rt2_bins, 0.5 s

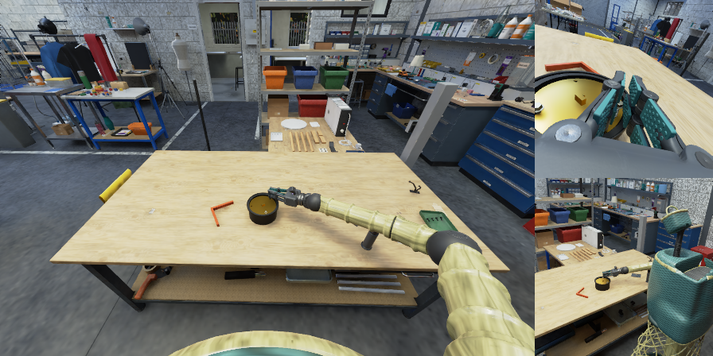R 883 -4 123, 41 90 -13, 91 -42 0, 9. Base. Camera 137 1 804, 79 2 -61, 3 -100 0

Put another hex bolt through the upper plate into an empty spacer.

0 128 128 120 128 128 128 243 128 128 128
